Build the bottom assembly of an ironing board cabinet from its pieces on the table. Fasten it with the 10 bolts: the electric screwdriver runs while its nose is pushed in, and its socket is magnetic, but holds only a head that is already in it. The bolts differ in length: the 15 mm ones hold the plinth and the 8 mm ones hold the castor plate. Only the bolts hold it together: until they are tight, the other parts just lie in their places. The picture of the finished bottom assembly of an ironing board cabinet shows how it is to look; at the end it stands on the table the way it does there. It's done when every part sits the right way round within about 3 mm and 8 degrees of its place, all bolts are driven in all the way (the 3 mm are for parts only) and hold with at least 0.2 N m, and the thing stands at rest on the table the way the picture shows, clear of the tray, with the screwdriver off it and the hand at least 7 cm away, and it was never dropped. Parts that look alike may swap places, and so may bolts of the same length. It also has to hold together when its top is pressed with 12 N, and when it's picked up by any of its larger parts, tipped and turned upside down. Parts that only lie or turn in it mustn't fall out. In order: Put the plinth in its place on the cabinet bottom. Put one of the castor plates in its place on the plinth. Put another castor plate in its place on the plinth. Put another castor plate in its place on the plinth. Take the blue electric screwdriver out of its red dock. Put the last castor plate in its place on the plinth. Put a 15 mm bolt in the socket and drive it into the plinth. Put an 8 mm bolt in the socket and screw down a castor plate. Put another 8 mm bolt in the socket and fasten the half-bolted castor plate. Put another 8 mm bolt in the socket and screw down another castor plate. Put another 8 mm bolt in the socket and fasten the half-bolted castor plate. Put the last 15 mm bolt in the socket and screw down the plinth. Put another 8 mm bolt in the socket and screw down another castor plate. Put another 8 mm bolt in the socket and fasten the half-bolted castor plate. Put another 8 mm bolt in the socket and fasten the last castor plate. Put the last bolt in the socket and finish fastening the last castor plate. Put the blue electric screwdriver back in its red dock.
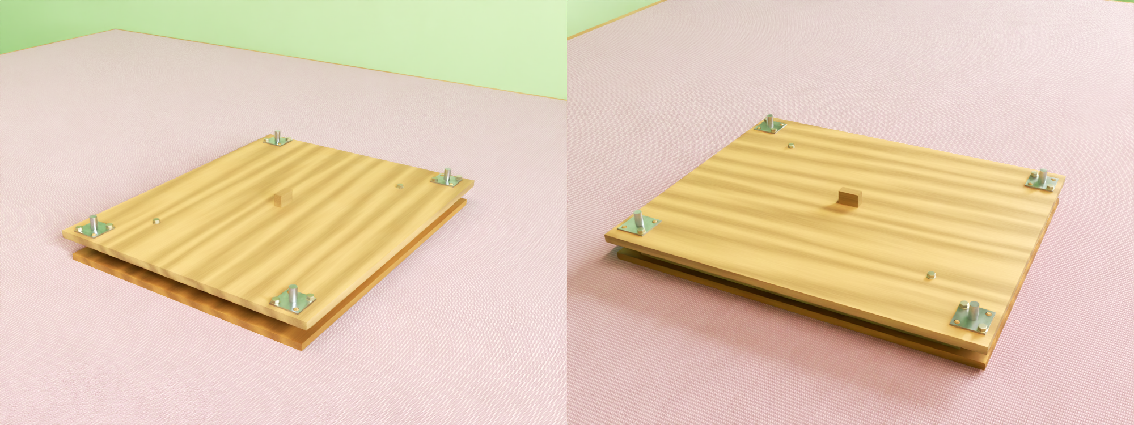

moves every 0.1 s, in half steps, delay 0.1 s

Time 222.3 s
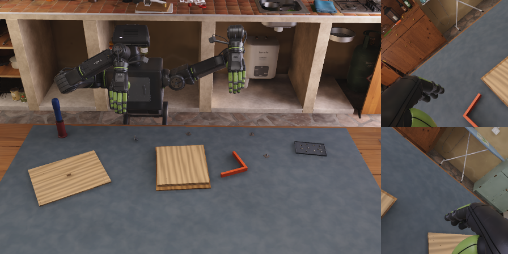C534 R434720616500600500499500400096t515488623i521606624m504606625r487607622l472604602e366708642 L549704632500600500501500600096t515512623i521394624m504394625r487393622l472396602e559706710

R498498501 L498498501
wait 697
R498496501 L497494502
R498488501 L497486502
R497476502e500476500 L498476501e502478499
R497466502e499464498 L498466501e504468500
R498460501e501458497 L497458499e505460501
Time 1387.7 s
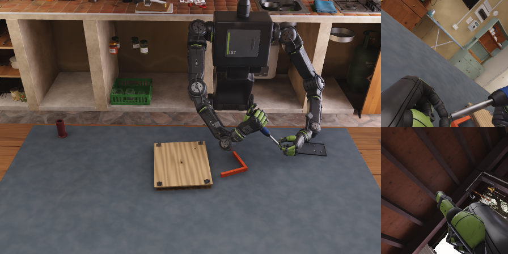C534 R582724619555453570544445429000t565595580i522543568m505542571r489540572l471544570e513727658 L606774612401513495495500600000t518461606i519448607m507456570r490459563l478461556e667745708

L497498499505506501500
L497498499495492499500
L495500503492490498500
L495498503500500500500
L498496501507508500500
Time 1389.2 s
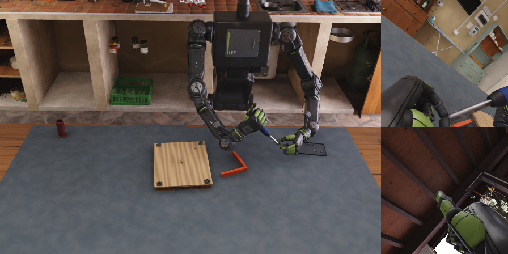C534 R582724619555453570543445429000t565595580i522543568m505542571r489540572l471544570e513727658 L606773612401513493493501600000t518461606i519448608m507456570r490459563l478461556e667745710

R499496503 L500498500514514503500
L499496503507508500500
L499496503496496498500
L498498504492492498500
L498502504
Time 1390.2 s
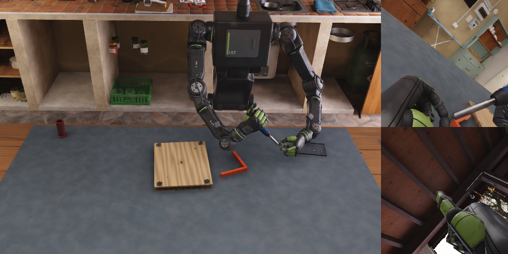C534 R582724619555453570543445429000t565595580i522543568m505542571r489540572l471544570e513727658 L607775612401513496496499600000t518461606i519448608m507456570r490459563l478461556e666745708

L507506503
L504504502r500500499
hold
hold
hold
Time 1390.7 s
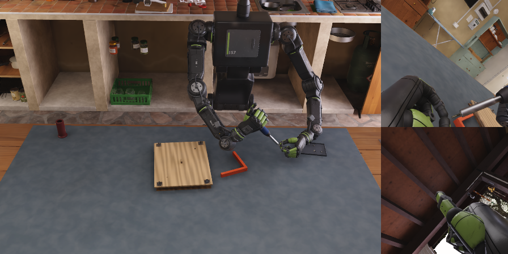C534 R582724619555453570543445429000t565595580i522543568m505542571r489540572l471544570e513727658 L608777612401513496496499600000t518460605i519448608m507456570r490460562l478461556e666746708

hold
hold
hold
hold
hold
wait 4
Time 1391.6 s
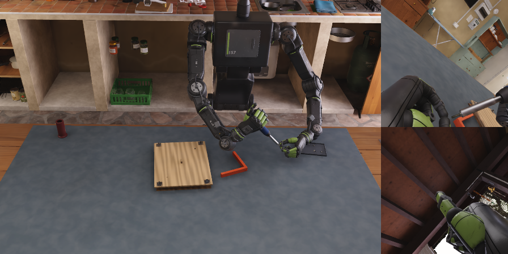C534 R582724619555453570543445429000t565595580i522543568m505542571r489540572l471544570e513727658 L608777612401513496496499600000t518460605i519448608m507456570r490460562l478461556e666746708

hold
hold
hold
hold
hold
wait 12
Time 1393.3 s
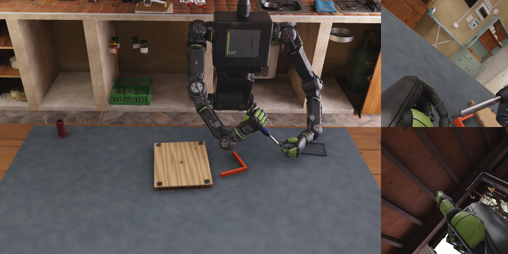C534 R582724619555453570543445429000t565595580i522543568m505542571r489540572l471544570e513727658 L608777612401513496496499600000t518460605i519448608m507456570r490460562l478461556e666746708

hold
hold
hold
hold
hold
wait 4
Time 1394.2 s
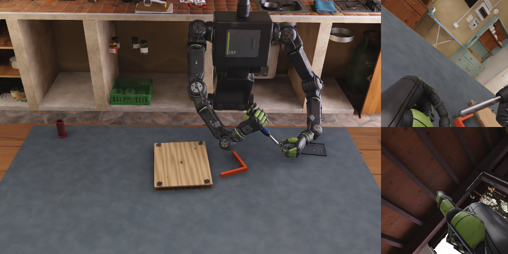C534 R582724619555453570543445429000t565595580i522543568m505542571r489540572l471544570e513727658 L608777612401513496496499600000t518460605i519448608m507456570r490460562l478461556e666746708

hold
hold
hold
hold
hold
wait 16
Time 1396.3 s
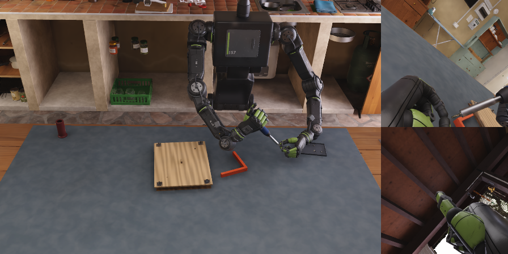C534 R582724619555453570543445429000t565595580i522543568m505542571r489540572l471544570e513727658 L608777612401513496496499600000t518460605i519448608m507456570r490460562l478461556e666746708

hold
hold
hold
hold
hold
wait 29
